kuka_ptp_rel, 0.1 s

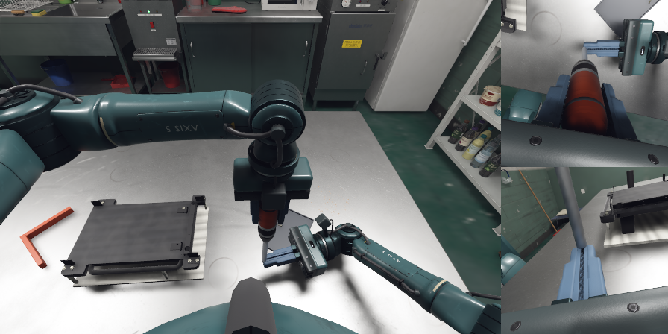R joints 25 29 -53 67 -43 76 -115, 362 -40 834, -26 97 -1, 97 26 0, 2. L joints 86 11 -85 105 -93 95 95, 360 -31 1017, 0 0 -100, 3 -100 0, 34. Torso joints 445. Base. Head 0 44. Camera 112 0 1377, 72 0 -69, 0 -100 0

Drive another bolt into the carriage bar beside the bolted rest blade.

R: PTP_REL {A1 -0.09, A2 -0.08, A3 0.05, A4 -0.14, A5 0.05, A6 0.11, A7 -0.19}
R: GRIP(4.3)
L: GRIP(24.1)
